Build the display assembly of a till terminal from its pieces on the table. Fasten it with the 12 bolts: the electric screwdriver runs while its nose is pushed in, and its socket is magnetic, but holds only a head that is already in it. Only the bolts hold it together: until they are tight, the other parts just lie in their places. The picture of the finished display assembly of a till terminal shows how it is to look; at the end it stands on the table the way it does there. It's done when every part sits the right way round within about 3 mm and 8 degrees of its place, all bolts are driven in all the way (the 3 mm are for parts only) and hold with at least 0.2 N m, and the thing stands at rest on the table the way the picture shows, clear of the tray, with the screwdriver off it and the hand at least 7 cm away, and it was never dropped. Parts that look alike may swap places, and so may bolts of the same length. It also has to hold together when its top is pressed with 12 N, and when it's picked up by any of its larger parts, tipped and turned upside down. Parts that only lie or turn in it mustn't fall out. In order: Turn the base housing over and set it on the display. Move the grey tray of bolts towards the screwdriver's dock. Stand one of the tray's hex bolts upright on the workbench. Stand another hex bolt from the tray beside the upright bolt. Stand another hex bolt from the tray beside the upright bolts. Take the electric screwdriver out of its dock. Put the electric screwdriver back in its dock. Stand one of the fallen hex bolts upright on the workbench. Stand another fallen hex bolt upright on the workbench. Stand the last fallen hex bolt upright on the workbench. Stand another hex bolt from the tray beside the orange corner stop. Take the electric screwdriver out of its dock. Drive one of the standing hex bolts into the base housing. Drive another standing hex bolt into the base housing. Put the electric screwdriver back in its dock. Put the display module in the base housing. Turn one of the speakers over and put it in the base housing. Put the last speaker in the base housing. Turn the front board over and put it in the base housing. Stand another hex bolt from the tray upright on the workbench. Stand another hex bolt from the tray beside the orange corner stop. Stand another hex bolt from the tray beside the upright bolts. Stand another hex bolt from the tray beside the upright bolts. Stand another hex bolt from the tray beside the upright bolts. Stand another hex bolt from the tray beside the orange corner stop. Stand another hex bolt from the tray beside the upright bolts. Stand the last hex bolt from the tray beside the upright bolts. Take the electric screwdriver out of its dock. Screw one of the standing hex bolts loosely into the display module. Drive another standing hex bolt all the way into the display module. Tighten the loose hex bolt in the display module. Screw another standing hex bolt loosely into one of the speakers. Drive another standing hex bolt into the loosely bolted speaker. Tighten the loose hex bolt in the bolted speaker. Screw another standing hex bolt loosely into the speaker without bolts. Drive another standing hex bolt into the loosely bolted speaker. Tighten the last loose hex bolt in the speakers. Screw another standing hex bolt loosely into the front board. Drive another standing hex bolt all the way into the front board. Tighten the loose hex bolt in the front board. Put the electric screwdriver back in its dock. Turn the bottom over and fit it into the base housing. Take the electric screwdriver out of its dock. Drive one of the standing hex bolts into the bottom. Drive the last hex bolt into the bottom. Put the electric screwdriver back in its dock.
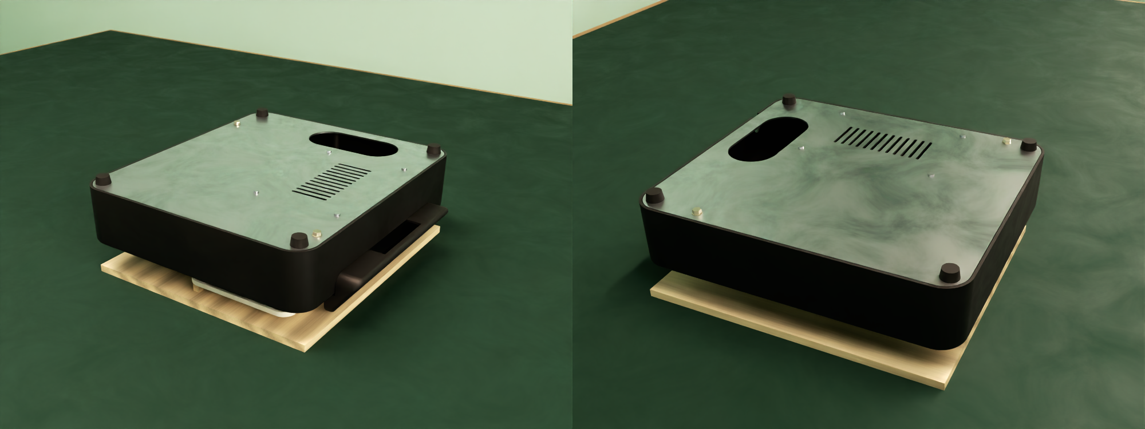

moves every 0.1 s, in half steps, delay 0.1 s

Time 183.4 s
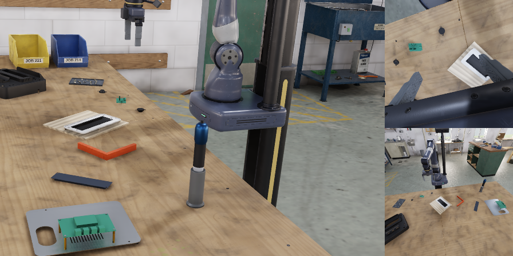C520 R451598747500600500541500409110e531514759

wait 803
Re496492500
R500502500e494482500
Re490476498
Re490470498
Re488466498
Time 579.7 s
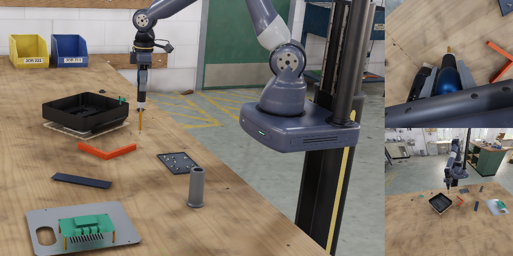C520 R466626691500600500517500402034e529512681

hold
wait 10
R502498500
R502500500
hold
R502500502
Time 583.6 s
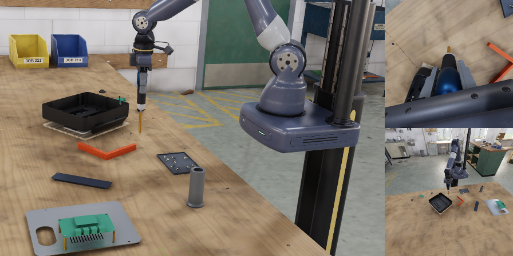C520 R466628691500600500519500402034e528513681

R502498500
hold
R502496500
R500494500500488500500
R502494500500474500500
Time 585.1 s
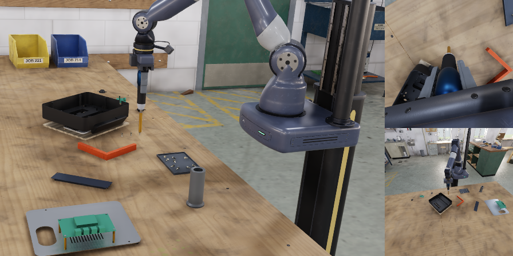C520 R466628691500600500531500405034e529513681

hold
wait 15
R504500500
R504498500
R504498500
hold
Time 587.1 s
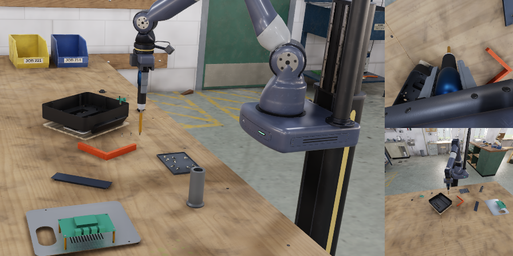C520 R467628691500600500531500405034e529512681

R502496500
R502492500
R500488500
R494486500
R486490498
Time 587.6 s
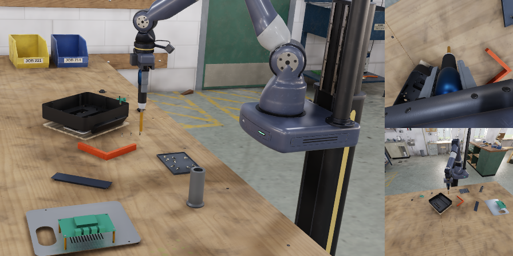C520 R467627691501600500531500405034e529512681

R486496498
hold
hold
hold
hold
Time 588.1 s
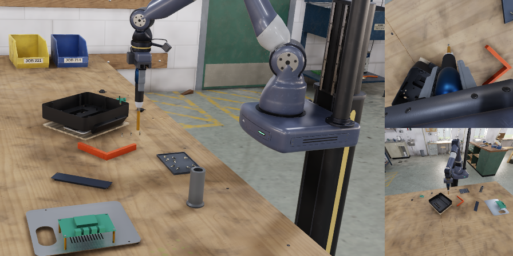C520 R465626691501600500531500405034e528513681

hold
hold
hold
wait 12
R506498502500492502500
R512500502500478502500
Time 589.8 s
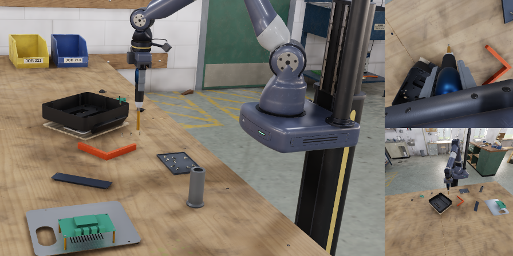C520 R465626691500600500531500405034e528513681

R514502502500476500500
hold
R502498500500496500500
hold
R502496500
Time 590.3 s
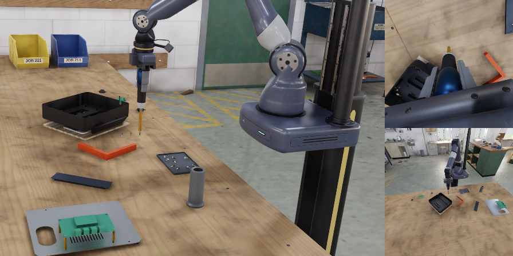C520 R466627691500600500544500410034e529512681

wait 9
R502500500
R502502500
R500502500
R500500500
R502500500
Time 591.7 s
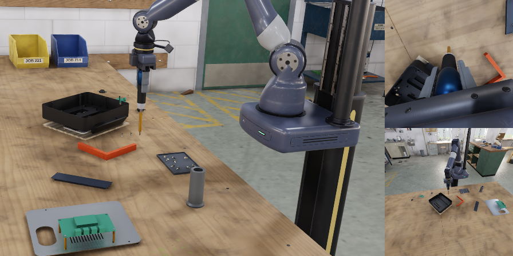C520 R466627691500600500544500410034e529512681

hold
hold
R500498500
hold
R502498500
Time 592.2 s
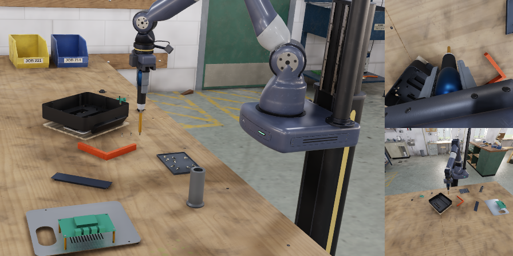C520 R466628691500600500544500410034e529513681

hold
hold
hold
hold
hold
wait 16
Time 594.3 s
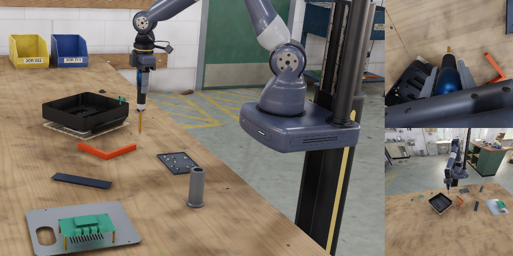C520 R466628691500600500544500410034e529513681

R502496500500498500500
R500494500500486500500
R500492500500474500500
R500494500500482500500
R502498500500494500500
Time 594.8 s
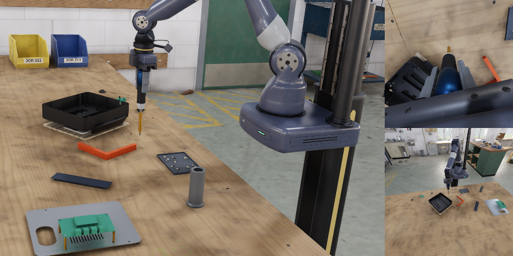C520 R466627691500600500554500416034e529512681

R502500500
R502500500
hold
R502498500
R502498500
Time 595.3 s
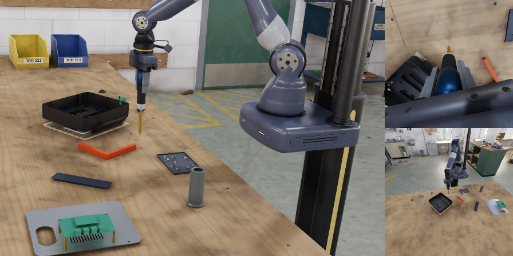C520 R466628691500600500555500417034e529513681

hold
hold
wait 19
R502498502
hold
R502496502
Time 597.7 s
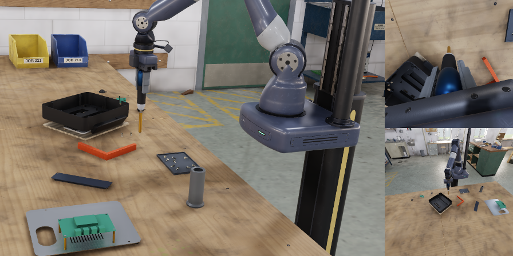C520 R466628691500600500555500417034e529513681

R500494500500490500500
R500494500500476500500
R502496500500478500500
hold
R502498500
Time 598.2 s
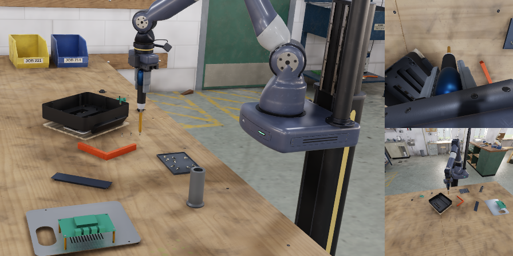C520 R466627691500600500565500424034e529513681

R500500498
hold
R502500500
hold
hold
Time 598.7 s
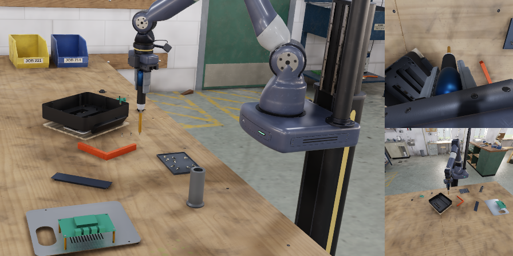C520 R466628691500600500565500424034e528513681

hold
hold
hold
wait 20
R502498502
R502496502
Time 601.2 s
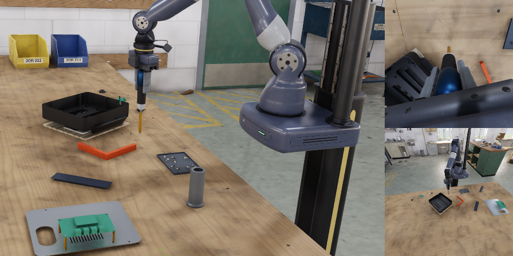C520 R466628691500600500565500424034e529513681

R500494500
R500490498
R500486498
R494486496
R486490494
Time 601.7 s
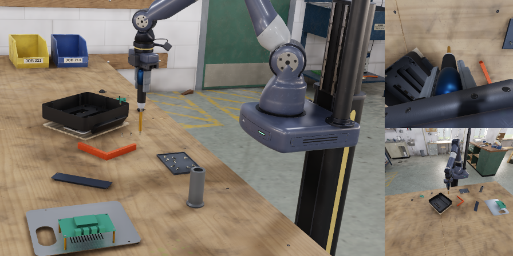C520 R466627691501600500565500424034e529512681

R488496494
hold
hold
R502496502
hold
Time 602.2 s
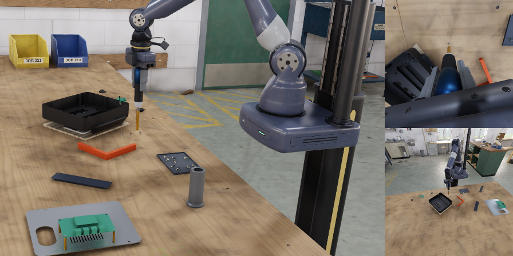C520 R464625690500600500565500424034e528513680

hold
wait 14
R502498500500498502500
R506498502500492502500
R510500504500488500500
R510502504500484500500
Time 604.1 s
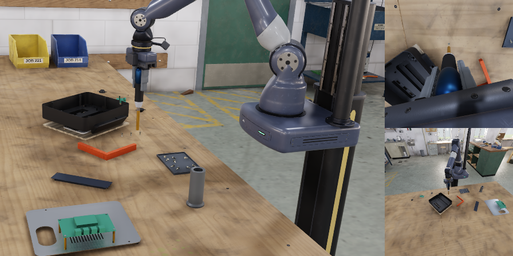C520 R465626690500600500568500427034e529512680

R510504502500484500500
R508500502500490500500
hold
hold
hold
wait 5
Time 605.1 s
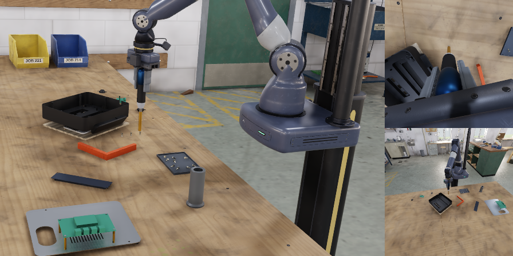C520 R466626691500600500575500433034e529512681

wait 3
R504500500
R506502502
R504502502
R502500500
R502500500
hold
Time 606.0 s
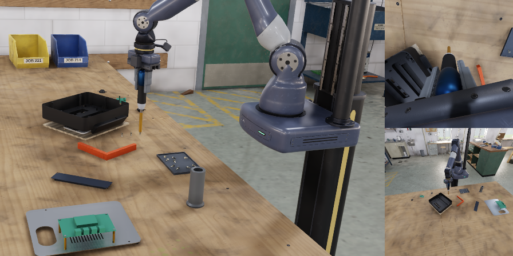C520 R467627691500600500575500433034e529512681

hold
R502500500
hold
hold
hold
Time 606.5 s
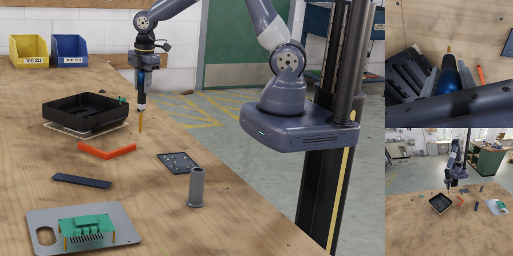C520 R467628691500600500575500433034e529512681

hold
hold
hold
hold
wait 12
R500498500
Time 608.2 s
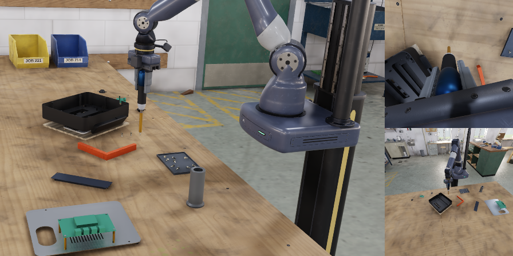C520 R467628691500600500575500433034e529512681

hold
hold
R502496500
hold
R502494500500490500500
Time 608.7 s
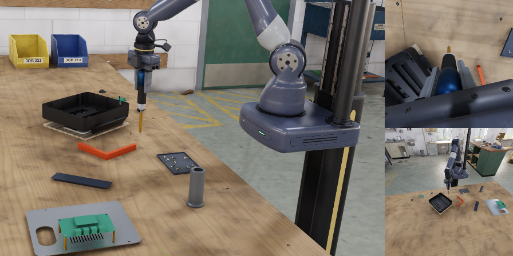C520 R467628691500600500575500433034e529512681

R500492502500476500500
R500494502500478500500
hold
R500498500
R500498500
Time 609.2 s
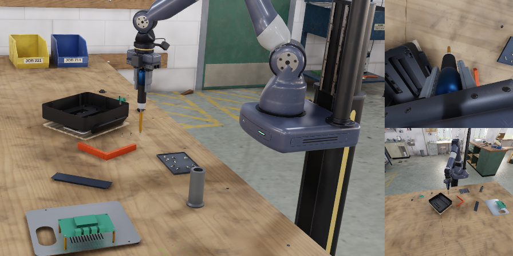C520 R467627691500600500582500443034e529512681

R502500500
hold
R502500500
hold
hold
hold
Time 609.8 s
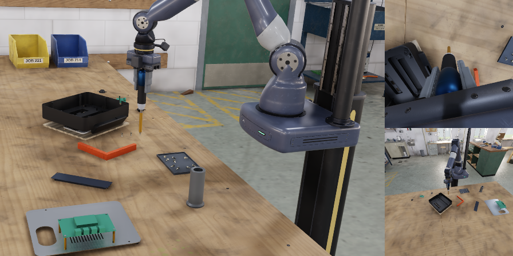C520 R467628691500600500582500443034e529512681

hold
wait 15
R502500500
hold
hold
R502498500
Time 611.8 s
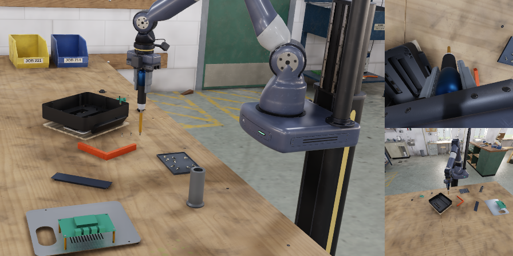C520 R467628691500600500582500443034e529512681

R502496500
R500496500500498500500
R500494500500492500500
R502494500500488500500
R502496500500490500500
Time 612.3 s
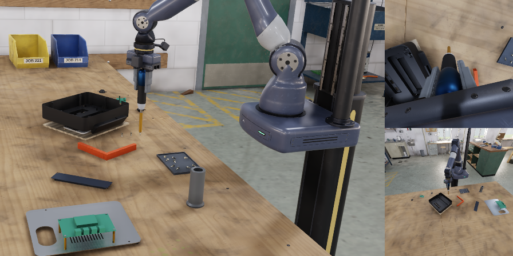C520 R467627691500600500584500446034e529512681

hold
R502498500
hold
R502498500
R500500500
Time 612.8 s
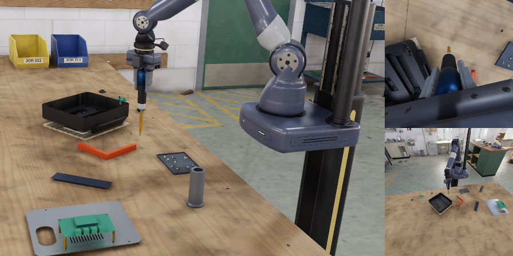C520 R467627691500600500586500449034e529512681

hold
R502500500
hold
hold
hold
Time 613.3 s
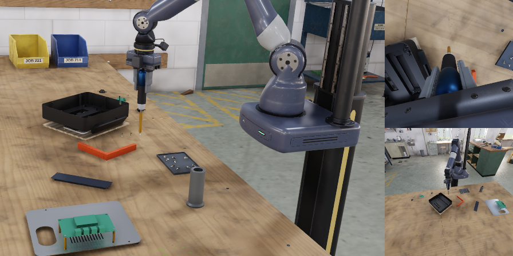C520 R467628691500600500586500449034e529512681

hold
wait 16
R502498500
hold
R502496500
R502490500
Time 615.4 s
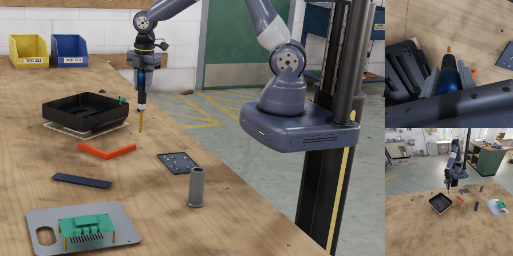C520 R467628691500600500586500449034e529512681

R500484500
R496486496
R490490490
R492494492
hold
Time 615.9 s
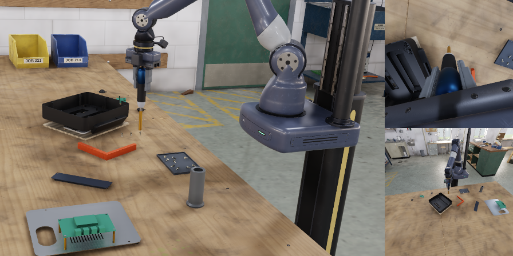C520 R466625690500600500586500449034e529512680

R500498500
hold
hold
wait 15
R504498500500502502500
R506500502500510502500
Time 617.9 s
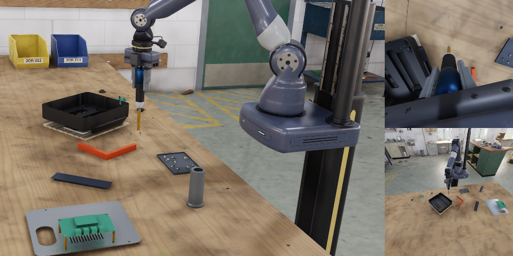C520 R465625690500600500586500449034e529512680

R508500506500516500500
R508500508500518500500
R508500506500516500500
hold
hold
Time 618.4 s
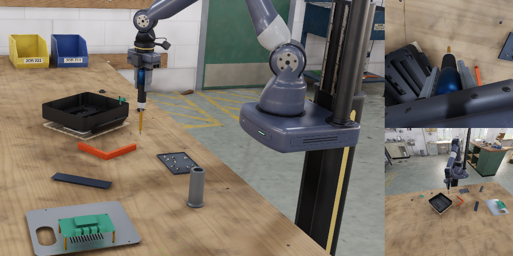C520 R467626691500600500578500438034e530512681

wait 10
R502498502
R502502502
R502504502
R500502500
hold
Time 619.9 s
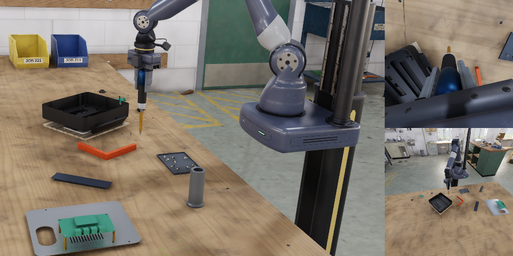C520 R467627691500600500578500438034e529512681

R502498500
hold
R502498500
R500498500
hold
hold
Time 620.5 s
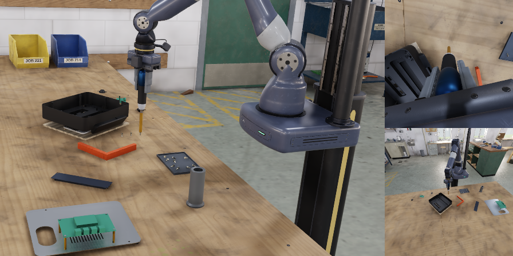C520 R467628691500600500578500438034e529512681

R502498500
hold
hold
hold
hold
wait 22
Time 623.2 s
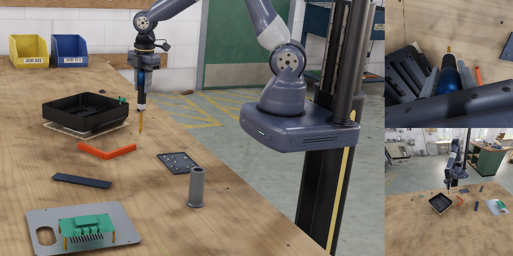C520 R467628691500600500578500438034e529512681

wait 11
R502498498
hold
R502496498500502500500
R502496500
R502494502500504500500
R500492502500516500500
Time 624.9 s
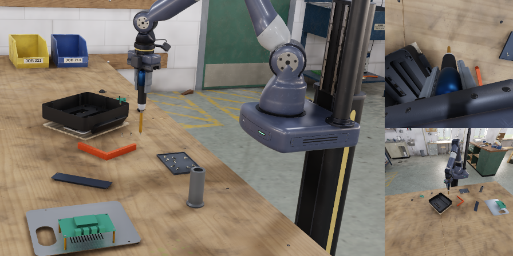C520 R467628691500600500578500437034e529512681

R500492500500524500500
R500496500500516500500
hold
R502500500
hold
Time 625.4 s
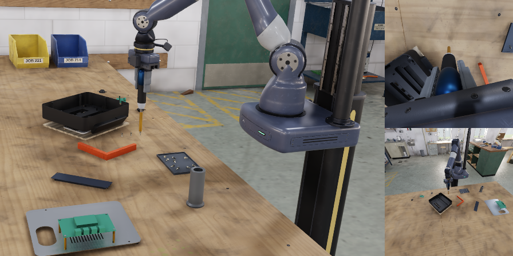C520 R467627691500600500569500428034e529512681

R504500500
R502500500
R502500500
hold
hold
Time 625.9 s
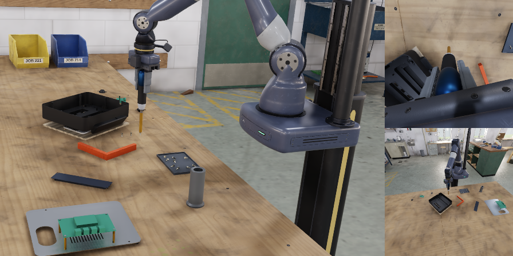C520 R467628691500600500569500428034e529512681

hold
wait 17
R500498500
hold
R502494500
R502492500500504500500
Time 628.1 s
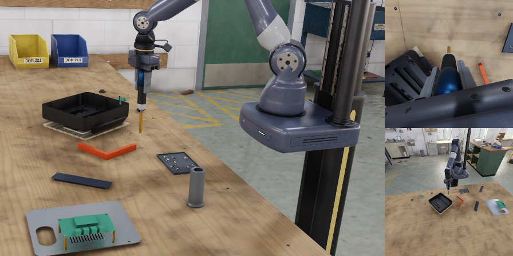C520 R467628691500600500569500428034e529512681

R502492502500516500500
R500494502500526500500
R500496500500518500500
R502498500
R502500500
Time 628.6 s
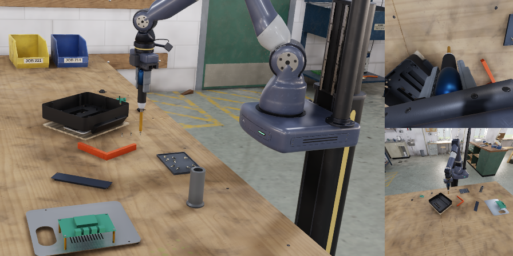C520 R467627691500600500560500420034e529512681

hold
R502500500
R502500500
hold
R502500500
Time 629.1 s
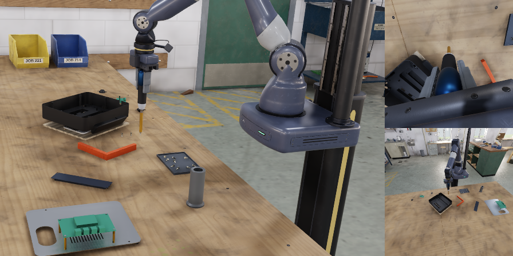C520 R467627691500600500559500419034e529512681

hold
hold
hold
hold
hold
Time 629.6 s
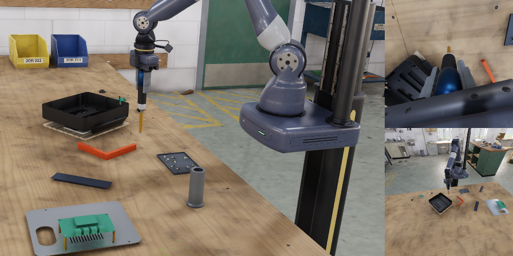C520 R467628691500600500559500419034e529512681

hold
hold
hold
hold
hold
hold
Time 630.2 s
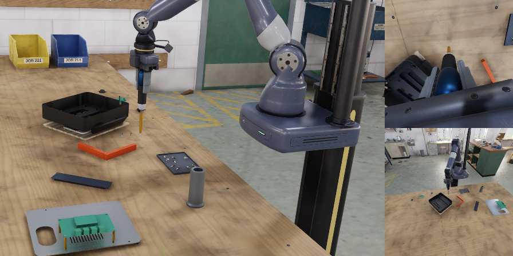C520 R467628691500600500559500419034e529512681

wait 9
R500498500
hold
R500496498
R502494498
R502492500
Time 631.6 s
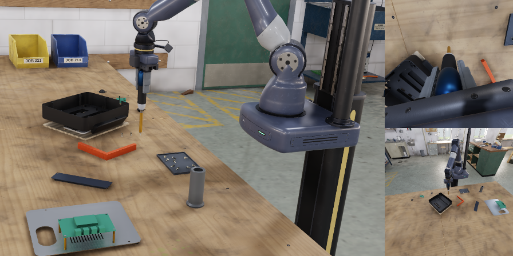C520 R467628691500600500559500419034e529512681

R502488502
R498486500
R490488496
R486492496
R492496498
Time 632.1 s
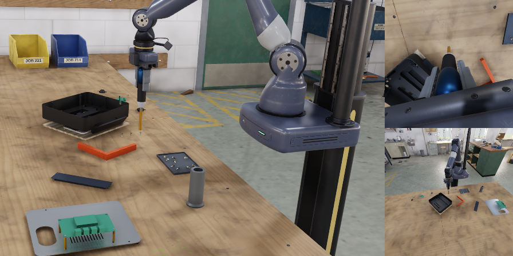C520 R466625691500600500559500419034e529512681

hold
hold
hold
hold
hold
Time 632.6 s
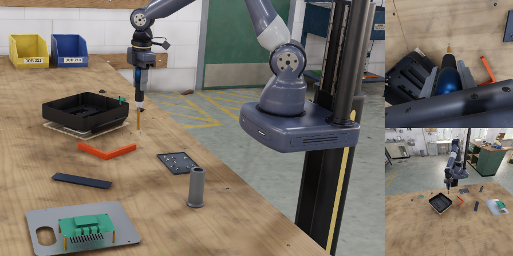C520 R465625690500600500559500419034e529512680

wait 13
R502498500500502502500
R506500502500508502500
R510500502500512500500
R510500502500514500500
R508500502500512500500
R506500502500508500500
